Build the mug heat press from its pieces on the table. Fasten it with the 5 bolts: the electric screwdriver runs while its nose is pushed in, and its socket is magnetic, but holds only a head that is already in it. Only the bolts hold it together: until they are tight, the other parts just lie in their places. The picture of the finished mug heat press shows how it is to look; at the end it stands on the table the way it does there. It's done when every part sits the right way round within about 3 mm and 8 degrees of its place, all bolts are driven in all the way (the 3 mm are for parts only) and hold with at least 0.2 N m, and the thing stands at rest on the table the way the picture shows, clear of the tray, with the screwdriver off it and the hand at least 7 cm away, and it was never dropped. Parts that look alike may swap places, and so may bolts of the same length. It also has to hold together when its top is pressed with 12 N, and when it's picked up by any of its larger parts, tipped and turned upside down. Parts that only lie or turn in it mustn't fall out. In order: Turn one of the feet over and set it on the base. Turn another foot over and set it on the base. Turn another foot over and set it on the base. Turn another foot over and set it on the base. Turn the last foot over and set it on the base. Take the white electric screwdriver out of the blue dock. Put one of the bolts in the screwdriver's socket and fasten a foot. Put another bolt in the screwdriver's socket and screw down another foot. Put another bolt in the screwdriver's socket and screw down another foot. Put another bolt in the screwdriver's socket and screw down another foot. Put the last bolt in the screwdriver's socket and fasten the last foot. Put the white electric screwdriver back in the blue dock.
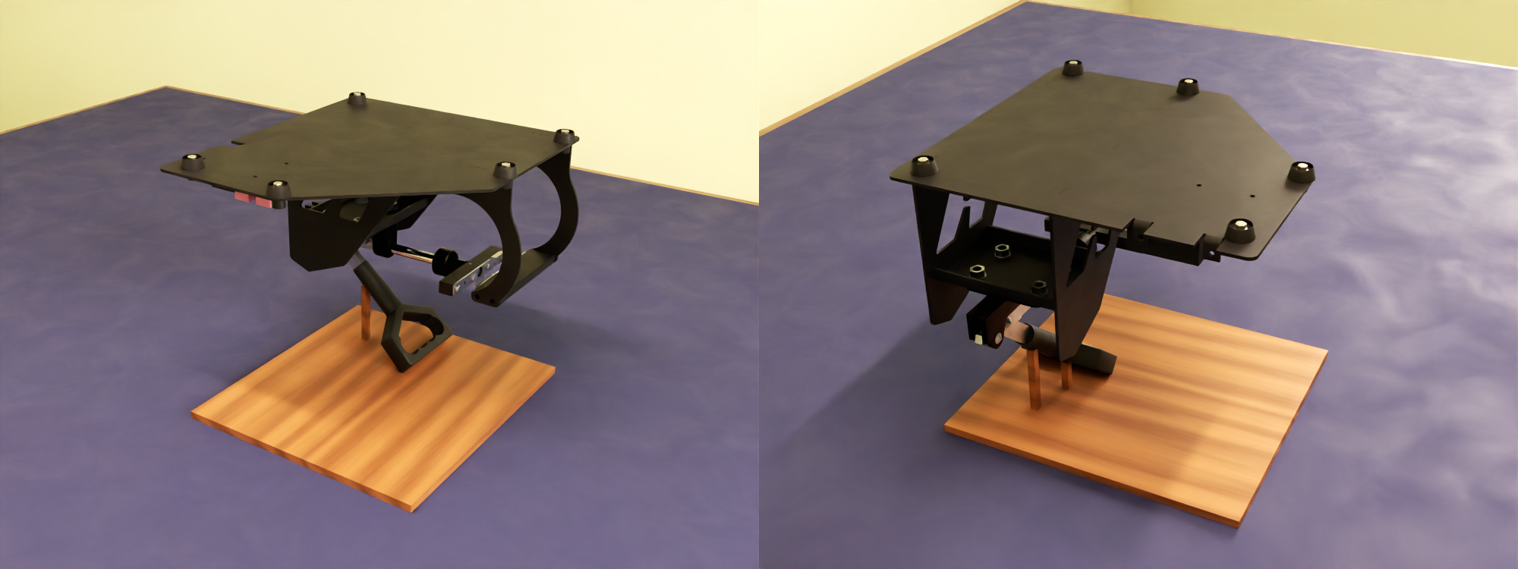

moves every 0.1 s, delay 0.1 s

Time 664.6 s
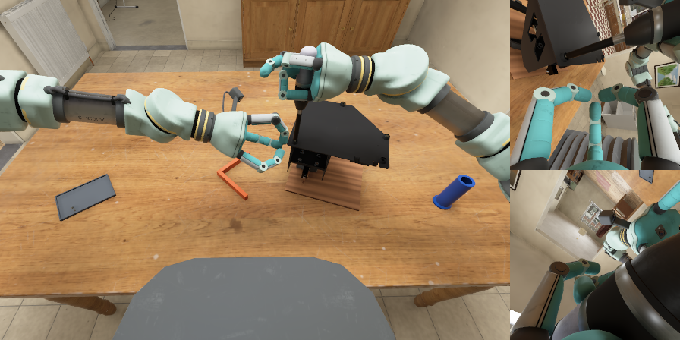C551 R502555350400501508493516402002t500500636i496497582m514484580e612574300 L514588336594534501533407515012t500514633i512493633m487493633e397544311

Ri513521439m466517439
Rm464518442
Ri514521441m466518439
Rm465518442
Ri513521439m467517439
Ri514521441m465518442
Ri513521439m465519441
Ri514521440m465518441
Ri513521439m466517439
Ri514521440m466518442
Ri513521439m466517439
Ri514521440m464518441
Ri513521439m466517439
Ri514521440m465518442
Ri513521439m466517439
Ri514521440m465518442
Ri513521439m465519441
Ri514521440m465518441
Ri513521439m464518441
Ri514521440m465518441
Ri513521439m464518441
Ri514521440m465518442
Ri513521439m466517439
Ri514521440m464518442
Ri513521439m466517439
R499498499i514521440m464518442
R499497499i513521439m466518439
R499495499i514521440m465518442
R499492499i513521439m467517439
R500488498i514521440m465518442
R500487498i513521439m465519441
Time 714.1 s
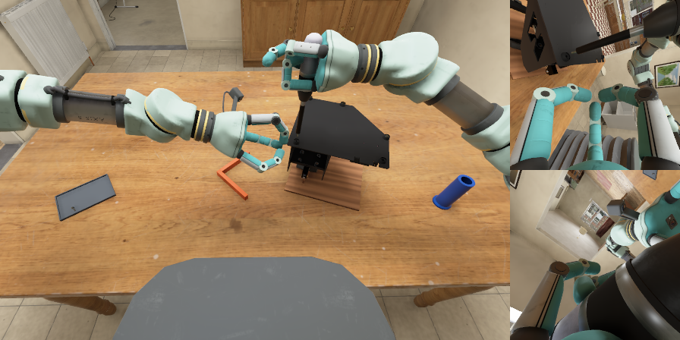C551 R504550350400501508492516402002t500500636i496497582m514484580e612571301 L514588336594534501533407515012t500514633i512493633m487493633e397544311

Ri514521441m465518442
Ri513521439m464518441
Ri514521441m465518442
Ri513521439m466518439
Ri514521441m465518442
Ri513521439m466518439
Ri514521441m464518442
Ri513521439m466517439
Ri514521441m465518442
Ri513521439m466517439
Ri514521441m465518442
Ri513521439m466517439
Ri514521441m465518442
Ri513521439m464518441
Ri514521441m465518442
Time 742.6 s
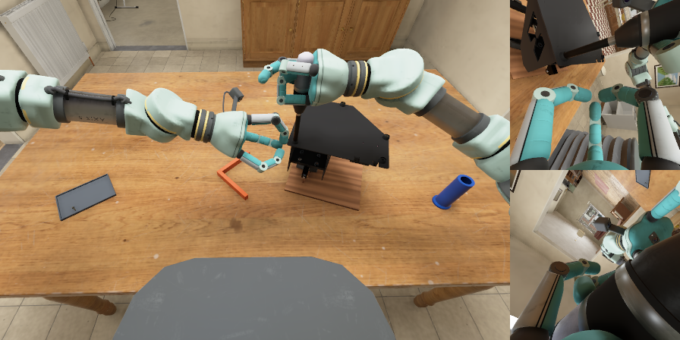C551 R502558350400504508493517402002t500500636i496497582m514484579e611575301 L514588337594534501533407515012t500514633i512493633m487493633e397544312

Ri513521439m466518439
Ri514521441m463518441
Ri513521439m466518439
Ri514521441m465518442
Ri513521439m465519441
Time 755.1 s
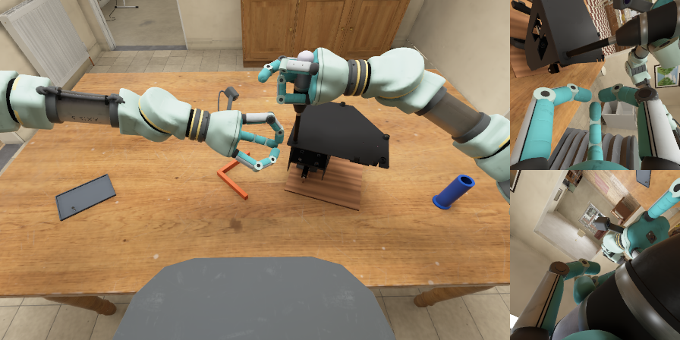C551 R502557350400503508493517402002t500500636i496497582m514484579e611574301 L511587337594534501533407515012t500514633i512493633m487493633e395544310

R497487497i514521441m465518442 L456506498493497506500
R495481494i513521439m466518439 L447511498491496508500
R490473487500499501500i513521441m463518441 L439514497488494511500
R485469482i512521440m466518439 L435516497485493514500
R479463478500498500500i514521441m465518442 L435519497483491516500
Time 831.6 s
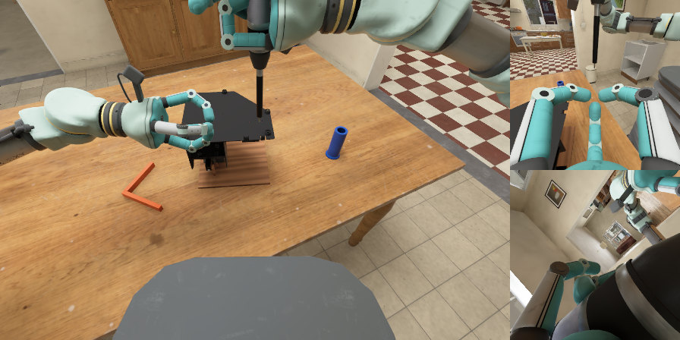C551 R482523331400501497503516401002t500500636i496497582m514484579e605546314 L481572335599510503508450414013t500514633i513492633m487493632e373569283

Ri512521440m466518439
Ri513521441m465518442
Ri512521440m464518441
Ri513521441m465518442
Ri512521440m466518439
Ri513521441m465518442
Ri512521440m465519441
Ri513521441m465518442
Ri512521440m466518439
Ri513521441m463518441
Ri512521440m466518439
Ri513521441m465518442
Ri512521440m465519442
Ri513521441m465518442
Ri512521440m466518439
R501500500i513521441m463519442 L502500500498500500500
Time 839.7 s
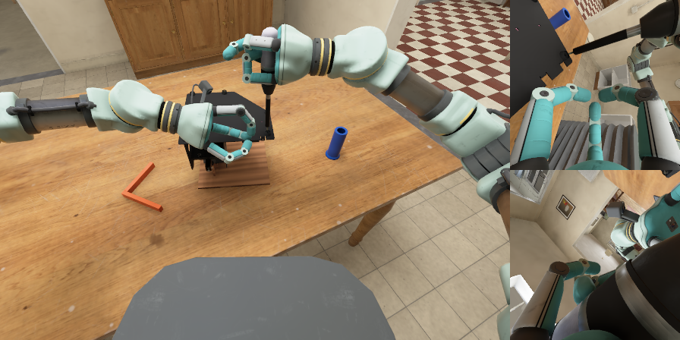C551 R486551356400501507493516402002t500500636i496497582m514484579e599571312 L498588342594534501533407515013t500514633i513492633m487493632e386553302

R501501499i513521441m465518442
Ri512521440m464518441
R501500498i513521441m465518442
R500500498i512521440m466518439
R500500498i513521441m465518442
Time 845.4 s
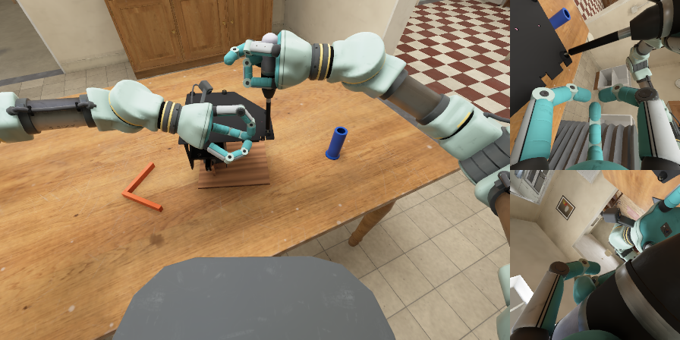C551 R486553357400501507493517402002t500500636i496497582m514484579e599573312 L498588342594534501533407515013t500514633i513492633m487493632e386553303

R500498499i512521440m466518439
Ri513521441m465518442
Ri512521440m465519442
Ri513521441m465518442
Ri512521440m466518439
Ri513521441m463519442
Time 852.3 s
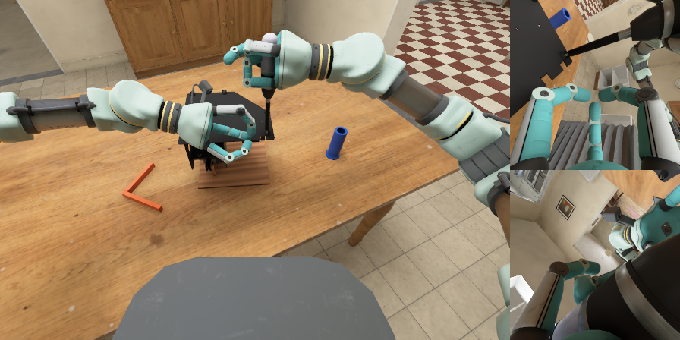C551 R486553357400501507493516402002t500500636i496497582m514484579e599573312 L498588342594534501533407515013t500514633i513492633m487493632e386553303

Ri513521441m463519442
Ri512521440m466518439
Ri513521441m465518442
Ri512521440m464518441
R500496498i513521441m465518442
Ri512521440m466518439
R501495498i513521441m465518442
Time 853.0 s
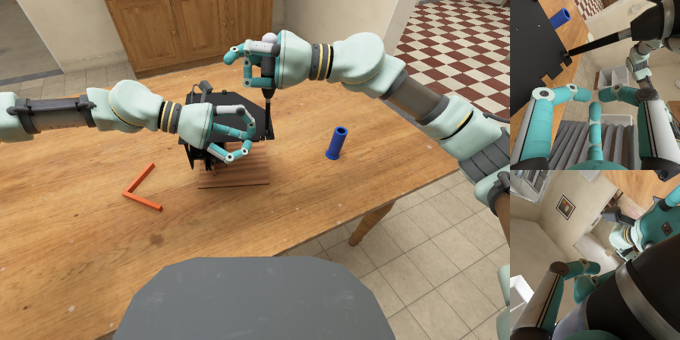C551 R486553357400501507493516402002t500500636i496497582m514484579e599573312 L498588342594534501533407515013t500514633i513492633m487493632e386553303

Ri512521440m465519441
R502498499i513521441m465518442
Ri512521440m466518439
R501500499i513521441m463518441
R500500498i512521440m466518439
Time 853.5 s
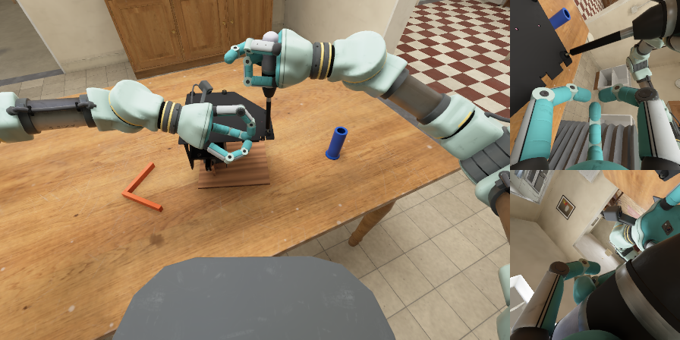C551 R487553357400501507493516402002t500500636i496497582m514484579e599572312 L498588342594534501533407515013t500514633i513492633m487493632e386553303

R499500498i513521441m465518442
R500500498i512521440m465519442
R500500499i513521441m465518442
R500500499i512521440m466518439
Ri513521441m463519442
R500501499i512521440m466518439
R500498499i513521441m465518442
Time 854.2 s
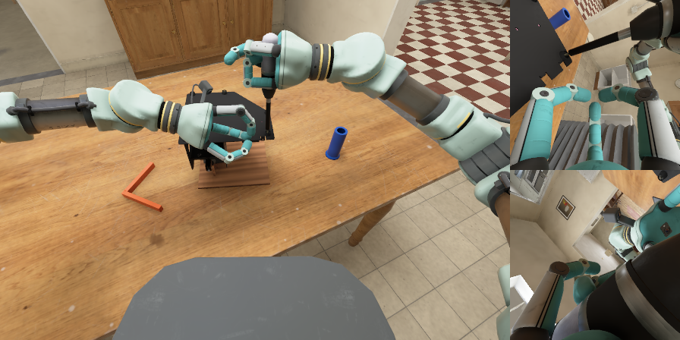C551 R486553357400501507493516402002t500500636i496497582m514484579e599573312 L498588342594534501533407515013t500514633i513492633m487493632e386553303

Ri512521440m464518441
Ri513521441m465518442
Ri512521440m466518439
Ri513521441m465518442
Ri512521440m465519441
Ri513521441m465518442
Ri512521440m466518439
Ri513521441m463518441
Ri512521440m466518439
Ri513521441m465518442
Ri512521440m465519442
Ri513521441m465518442
Ri512521440m466518439
Ri513521441m463519442
Ri512521440m466518439
Ri513521441m465518442
Ri512521440m464518441
Ri513521441m465518442
Ri512521440m466518439
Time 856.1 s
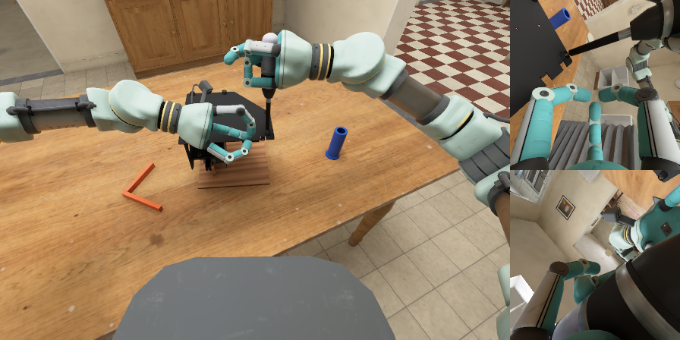C551 R486553357400501507493516402002t500500636i496497582m514484579e599573312 L498588342594534501533407515013t500514633i513492633m487493632e386553303

Ri513521441m465518442
Ri512521440m465519441
Ri513521441m465518442
Ri512521440m466518439
Ri513521441m463518441
Ri512521440m466518439
Ri513521441m465518442
Ri512521440m465519442
Ri513521441m465518442
Ri512521440m466518439
R500497498i513521441m463519442
R501496498i512521440m466518439
R501495498i513521441m465518442
Ri512521440m464518441
R500498498i513521441m465518442
Ri512521440m466518439
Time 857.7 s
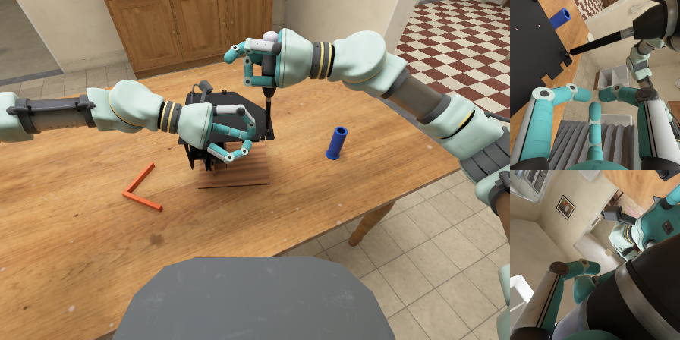C551 R487553357400501507493516402002t500500636i496497582m514484579e599572312 L498588342594534501533407515013t500514633i513492633m487493632e386553302

R500500498i513521441m465518442
R501500498i512521440m465519441
R501500499i513521441m465518442
R501500499i512521440m466518439
R500500499i513521441m463518441
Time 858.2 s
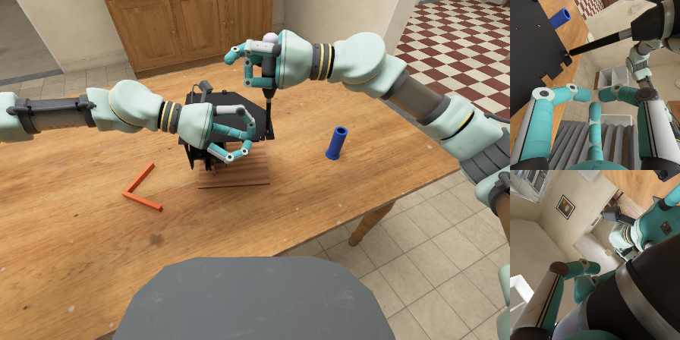C551 R487553356400501507493516402002t500500636i496497582m514484579e600573311 L498588342594534501533407515013t500514633i513492633m487493632e386553302

R500500498i512521440m466518439
R500500498i513521441m465518442
R500500498i512521440m465519442
R500500498i513521441m465518442
R500500499i512521440m466518439
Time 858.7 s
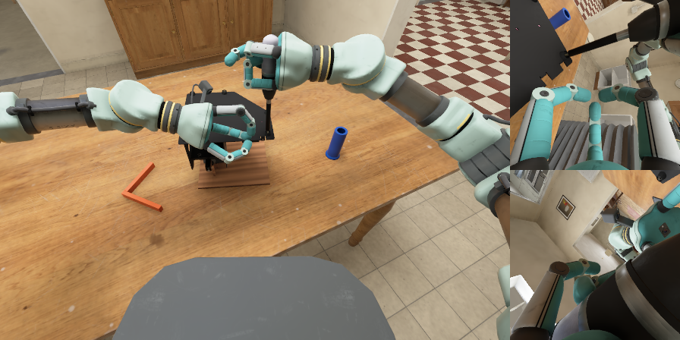C551 R487554356400501507493516402002t500500636i496497582m514484579e600573311 L498588342594534501533407515013t500514633i513492633m487493632e386553302

R500501499i513521441m463519442
Ri512521440m466518439
R501500499i513521441m465518442
R501500499i512521440m464518441
R501500499i513521441m465518442
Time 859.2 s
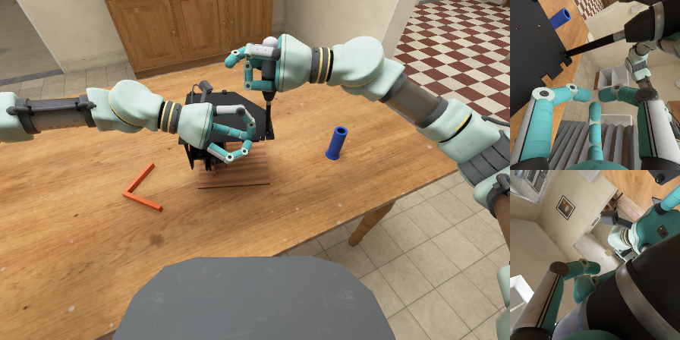C551 R487555357400501507493516402002t500500636i496497582m514484579e599574311 L498588342594534501533407515013t500514633i513492633m487493632e386553302

R501500499i512521440m466518439
R501500499i513521441m465518442
R500501499i512521440m465519441
R500502498i513521441m465518442
R500498499i512521440m466518439
Ri513521441m463518441
Ri512521440m466518439
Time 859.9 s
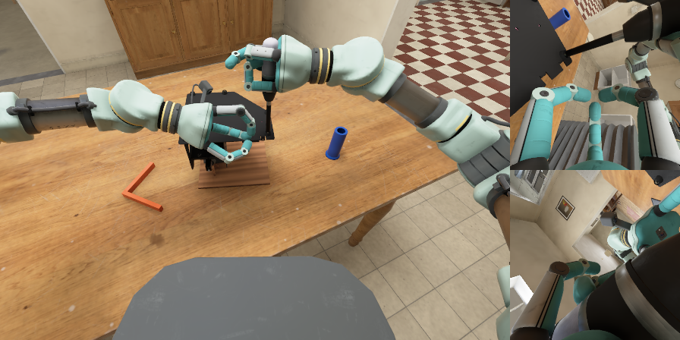C551 R487554358400501506494516402002t500500636i496497582m514484579e601573314 L498587344594534502533407515013t500514633i513492633m487493632e387552302

Ri513521441m465518442
R501498498i512521440m465519442
Ri513521441m465518442
Ri512521440m466518439
Ri513521441m463519442
Ri512521440m466518439
Ri513521441m465518442
Ri512521440m464518441
Ri513521441m465518442
Ri512521440m466518439
Ri513521441m465518442
Ri512521440m465519441
Ri513521441m465518442
Ri512521440m466518439
Ri513521441m463518441
Ri512521440m466518439
Ri513521441m465518442
Ri512521440m465519442
Ri513521441m465518442
Ri512521440m466518439
Ri513521441m463519442
Ri512521440m466518439
Ri513521441m465518442
Ri512521440m464518441
Ri513521441m465518442
Ri512521440m466518439
Ri513521441m465518442
R500500498i512521440m465519441
R499501499i513521441m465518442
R498502499i512521440m466518439
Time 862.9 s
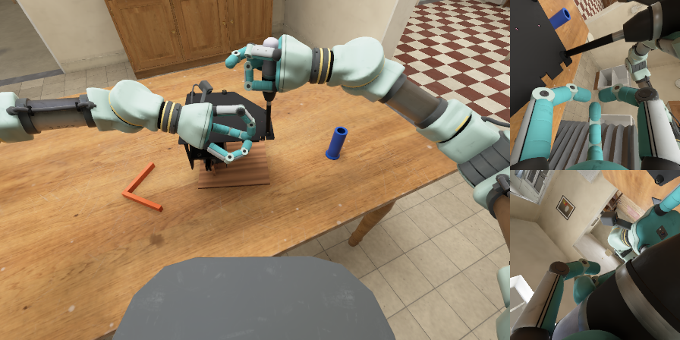C551 R487555357400501507493516402002t500500636i496497582m514484579e599574311 L498588342594534501533407515013t500514633i513492633m487493632e386553303

R498503499i513521441m463518441
R498504499i512521440m466518439
R499505499i513521441m465518442
R499505499i512521440m465519442
R499505499i513521441m465518442
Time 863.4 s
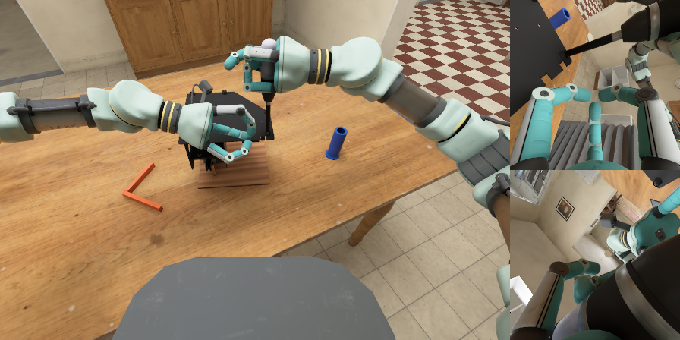C551 R486555358400502506494517402002t500500636i496497582m514484579e600573314 L498587344594534502533407515013t500514633i513492633m487493632e387552302

R499505498i512521440m466518439
Ri513521441m463519442
R499504499i512521440m466518439
Ri513521441m465518442
Ri512521440m464518441
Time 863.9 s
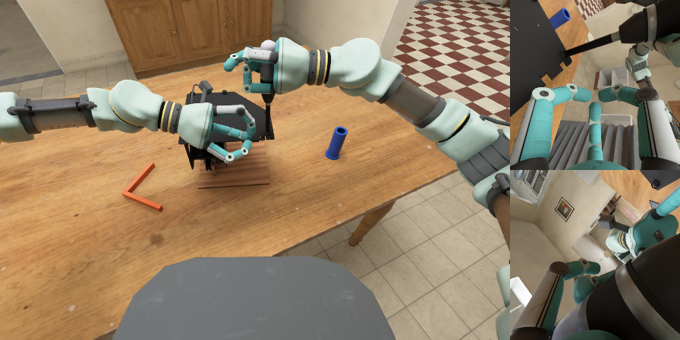C551 R486555358400503506494517402002t500500636i496497582m514484579e600572315 L498587344594534502533407515013t500514633i513492633m487493632e387552302

R500503498i513521441m465518442
Ri512521440m466518439
R500504498i513521441m465518442
Ri512521440m465519441
Ri513521441m465518442
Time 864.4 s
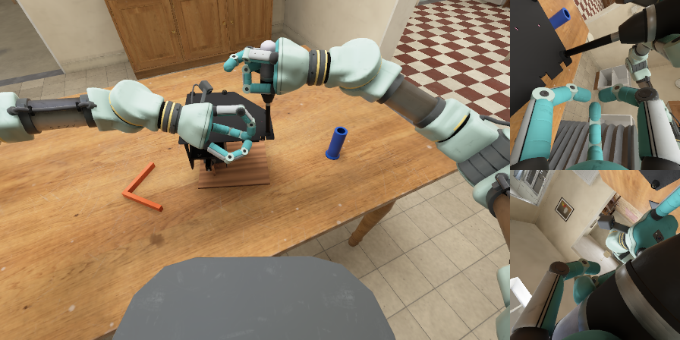C551 R486556358400503506495517402002t500500636i496497582m514484579e600572314 L498587344594534502533407515013t500514633i513492633m487493632e387552302

R500504499i512521440m466518439
Ri513521441m463518441
Ri512521440m466518439
Ri513521441m465518442
Ri512521440m465519442
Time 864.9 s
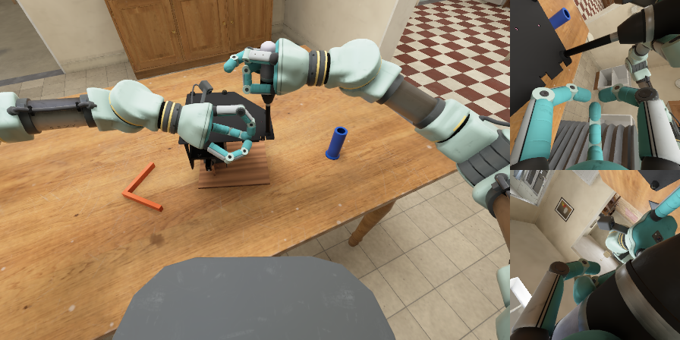C551 R486556358400503506495517402002t500500636i496497582m514484579e600573314 L498587344594534502533407515013t500514633i513492633m487493632e387552302

Ri513521441m465518442
R500504499i512521440m466518439
Ri513521441m463519442
R500505499i512521440m466518439
Ri513521441m465518442
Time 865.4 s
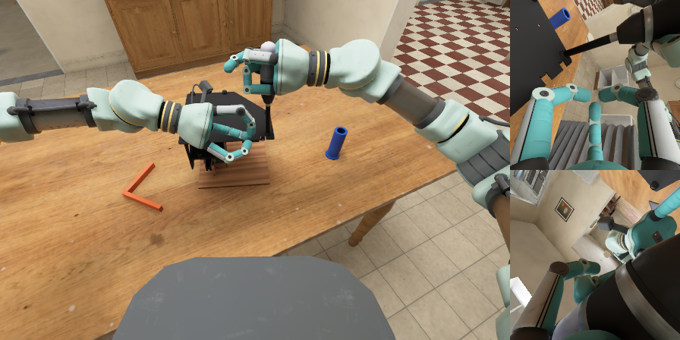C551 R486556358400503506495517402002t500500636i496497582m514484579e600573314 L498587344594534502533407515013t500514633i513492633m487493632e387552302

Ri512521440m464518441
Ri513521441m465518442
Ri512521440m466518439
Ri513521441m465518442
R500504498i512521440m465519441
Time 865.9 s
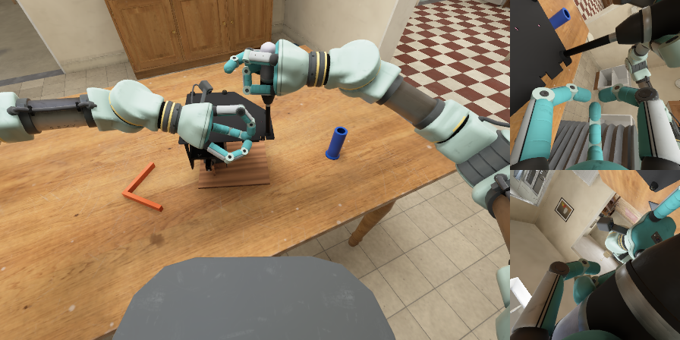C551 R486556358400503506495517402002t500500636i496497582m514484579e600573314 L498587344594534502533407515013t500514633i513492633m487493632e387552303

Ri513521441m465518442
Ri512521440m466518439
R500504499i513521441m463518441
Ri512521440m466518439
Ri513521441m465518442
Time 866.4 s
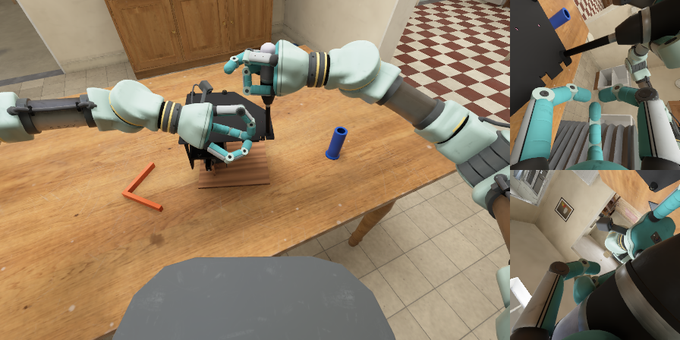C551 R486557358400503506495517402002t500500636i496497582m514484579e600573314 L498587344594534502533407515013t500514633i513492633m487493632e387552302

Ri512521440m465519442
Ri513521441m465518442
Ri512521440m466518439
Ri513521441m463519442
Ri512521440m466518439
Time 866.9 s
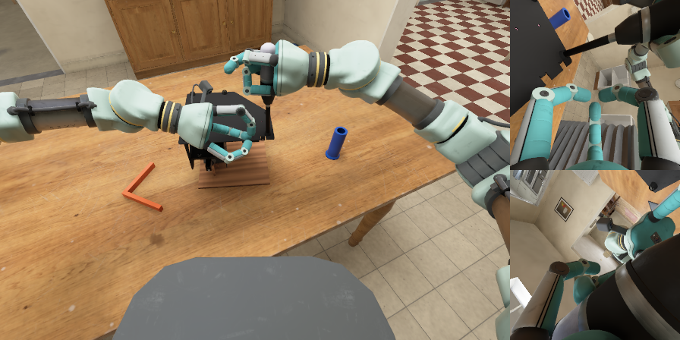C551 R486557358400503506495517402002t500500636i496497582m514484579e600573314 L498587344594534502533407515013t500514633i513492633m487493632e387552302

Ri513521441m465518442
Ri512521440m464518441
Ri513521441m465518442
Ri512521440m466518439
Ri513521441m465518442
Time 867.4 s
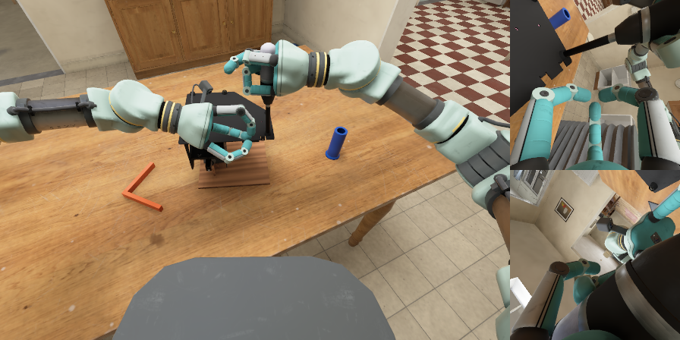C551 R486557358400503506495517402002t500500636i496497582m514484579e600573314 L498587344594534502533407515013t500514633i513492633m487493632e387552302

Ri512521440m465519441
Ri513521441m465518442
Ri512521440m466518439
Ri513521441m463518441
Ri512521440m466518439
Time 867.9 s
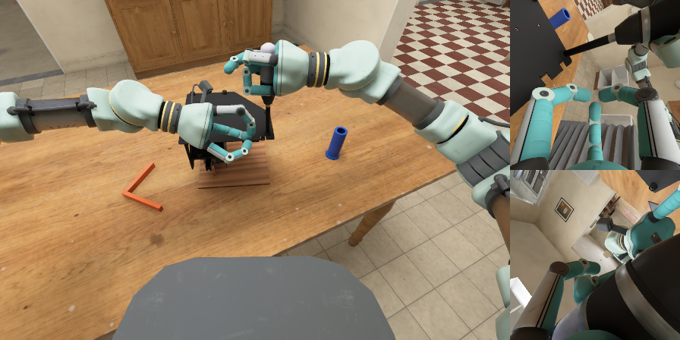C551 R486557358400503506495517402002t500500636i496497582m514484579e600573314 L498587344594534502533407515013t500514633i513492633m487493632e387552302

Ri513521441m465518442
Ri512521440m465519442
Ri513521441m465518442
Ri512521440m466518439
Ri513521441m463519442
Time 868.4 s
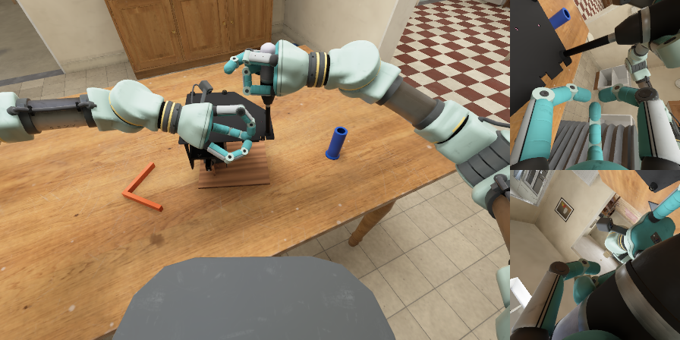C551 R486557358400503506495517402002t500500636i496497582m514484579e600573314 L498587344594534502533407515013t500514633i513492633m487493632e387552302

Ri512521440m466518439
Ri513521441m465518442
Ri512521440m464518441
Ri513521441m465518442
Ri512521440m466518439
Ri513521441m465518442
Ri512521440m465519441
Ri513521441m465518442
Ri512521440m466518439
Ri513521441m463518441
Ri512521440m466518439
Ri513521441m465518442
Ri512521440m465519442
Ri513521441m465518442
Ri512521440m466518439
Ri513521441m463519442
Ri512521440m466518439
Ri513521441m465518442
Ri512521440m464518441
Ri513521441m465518442
Ri512521440m466518439
Ri513521441m465518442
Ri512521440m465519441
Ri513521441m465518442
Ri512521440m466518439
Ri513521441m463518441
Ri512521440m466518439
Ri513521441m465518442
Ri512521440m465519442
Ri513521441m465518442
Ri512521440m466518439
Ri513521441m463519442
Ri512521440m466518439
Ri513521441m465518442
Ri512521440m464518441
Ri513521441m465518442
Ri512521440m466518439
Ri513521441m465518442
Ri512521440m465519441
Ri513521441m465518442
Ri512521440m466518439
Ri513521441m463518441
Ri512521440m466518439
Ri513521441m465518442
Ri512521440m465519442
Ri513521441m465518442
Ri512521440m466518439
Ri513521441m463519442
Ri512521440m466518439
Ri513521441m465518442
Ri512521440m464518441
Ri513521441m465518442
Ri512521440m466518439
Ri513521441m465518442
Ri512521440m465519441
Ri513521441m465518442
Ri512521440m466518439
Ri513521441m463518441
Ri512521440m466518439
Ri513521441m465518442
Ri512521440m465519442
Ri513521441m465518442
Ri512521440m466518439
R501502499i513521441m463519442 L499499499
R501501498i512521440m466518439 L497499499
R501499498i513521441m465518442 L492497499
R500497498i512521440m464518441 L487495499500500501500
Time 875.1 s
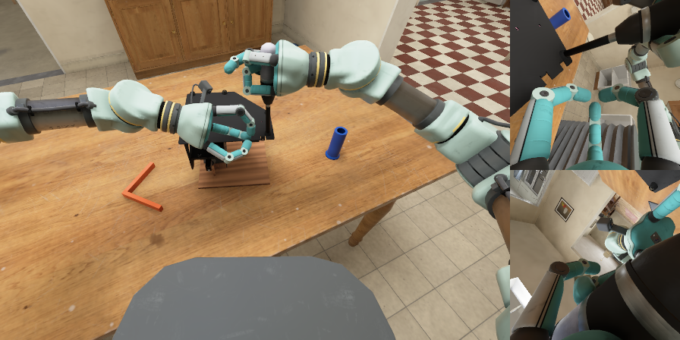C551 R486557358400503506495517402002t500500636i496497582m514484579e600573314 L498587344594534502533407515013t500514633i513492633m487493632e387552302

R501493499i513521441m465518442 L478491496498499506500
R503491500i512521440m466518439 L469488493496498513500
R509489504500501501500i513521441m465518442 L460483489493497524500e489442483
R517487508500503501500i512521440m465519441 L454480485490495534500e497427481
R528489515501506500500i513521441m465518442 L450479484488491544500
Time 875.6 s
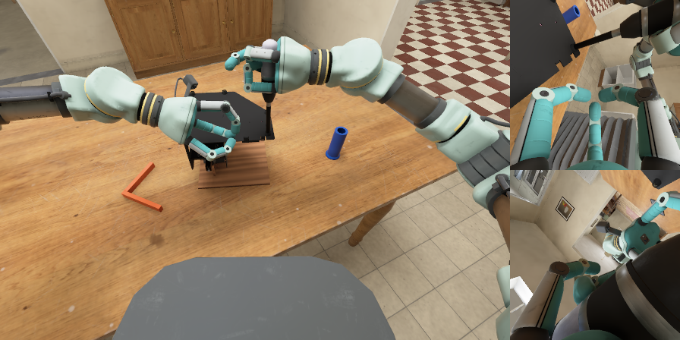C551 R487556357400501508493516402002t500500636i496497582m514484579e600574311 L488586341590544501543412519013t500514633i513492633m487493632e381543297

R536495520500510500500i512521440m466518439 L449481483487487550500
R546500525500514500500i513521441m463518441 L447480485488485554500e534413486
R553505529500519500500i512521440m466518439 L446479485490483554500e537431491
R557510534500523499500i513521441m465518442 L447479485493483551500e533449494
R557513537500525499500i512521440m465519442 L450480485496485544500e528463496
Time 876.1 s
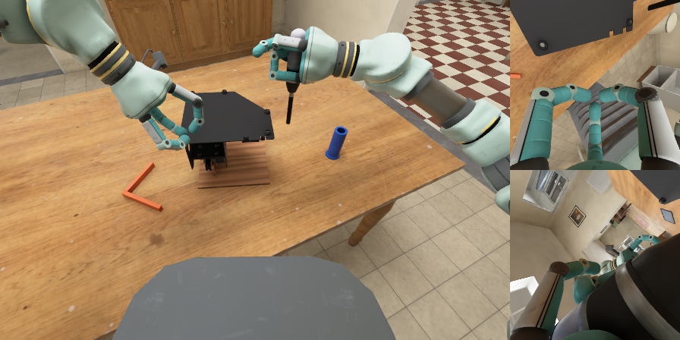C551 R502554367403501522478516404002t500500636i496497582m514484579e608573306 L466579335544590500582460541013t500514633i513492633m487493632e388509290

R557516538500527499500i513521441m465518442 L460484487498489533500e519477498
R556518537500528499500i512521440m466518439 L471489491499493521500
R556517536501528499500i513521441m463519442 L484494495
R556516534501527499500i512521440m466518439 L493497497500499505500
R557516535500526500500i513521441m465518442
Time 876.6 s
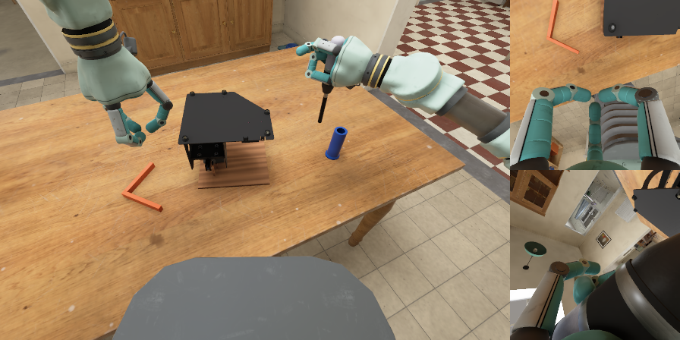C551 R525560385416501555446516418002t500500636i496497582m514484579e620569300 L450573331502600500583498556013t500514633i513492633m487493632e395498287

R556517535500524500500i512521440m464518441
R551520534500520500500i513521441m465518442
R543522530500516499500i512521440m466518439
R528522520i513521441m465518442
R515518511500506499500i512521440m465519441
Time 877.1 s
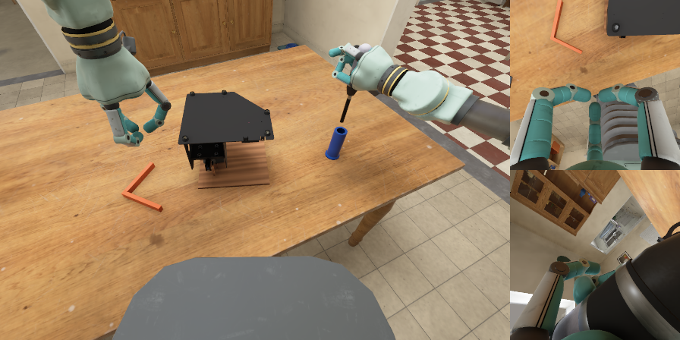C551 R547568400437500578423516438002t500500636i496497582m514484579e624562297 L449573331500600500583500556013t500514633i513492633m487493632e396498287

R505512503i513521441m465518442
Ri512521440m466518439
Ri513521441m463518441
R499499499499500499500i512521440m466518439
R499498499i513521441m465518442
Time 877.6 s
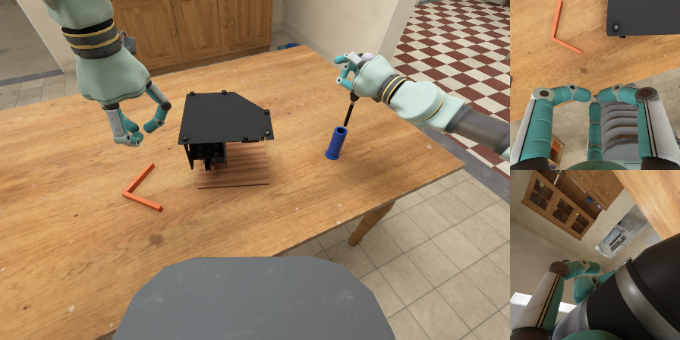C551 R551574403441500581420517442002t500500636i496497582m514484579e624566296 L449573331500600500583500556013t500514633i513492633m487493632e396498287

Ri512521440m465519442 L499499499
R499497499499500500500i513521441m465518442
Ri512521440m466518439
Ri513521441m463519442
R499498498i512521440m466518439
Ri513521441m465518442
Ri512521440m464518441
Ri513521441m465518442
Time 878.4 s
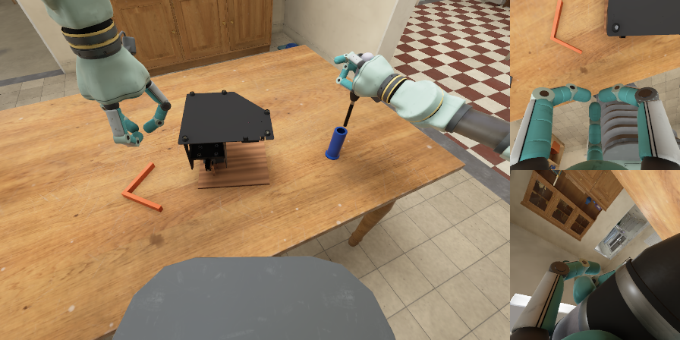C551 R551574404441500581420516442002t500500636i496497582m514484579e624566297 L449573331500600500583500556013t500514633i513492633m487493632e396498287

Ri512521440m466518439
Ri513521441m465518442
Ri512521440m465519441
Ri513521441m465518442
Ri512521440m466518439
Ri513521441m463518441
Ri512521440m466518439
Ri513521441m465518442
Ri512521440m465519442
Ri513521441m465518442
Ri512521440m466518439
Ri513521441m463519442
Ri512521440m466518439
Ri513521441m465518442
Ri512521440m464518441
Ri513521441m465518442
Ri512521440m466518439
Ri513521441m465518442
Ri512521440m465519441
Ri513521441m465518442
Ri512521440m466518439
Ri513521441m463518441
Ri512521440m466518439
Ri513521441m465518442
Ri512521440m465519442
Ri513521441m465518442
R499498499i512521440m466518439
R499500499i513521441m463519442
R498502499499500500500i512521440m466518439
R498505498i513521441m465518442
R497507498499500501500i512521440m464518441
R498510499i513521441m465518442
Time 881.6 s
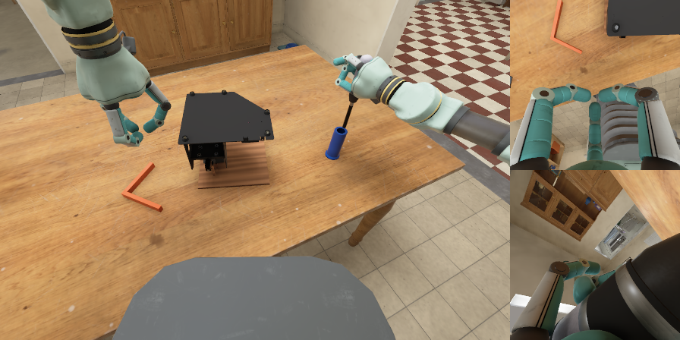C551 R551575404441500581420516442002t500500636i496497582m514484579e623567297 L449573331500600500583500556013t500514633i513492633m487493632e396498287

R498513499499500500500i512521440m466518439
R499518500499500500500i513521441m465518442
R498523499i512521440m465519441
R498528498i513521441m465518442
R499531498i512521440m466518439
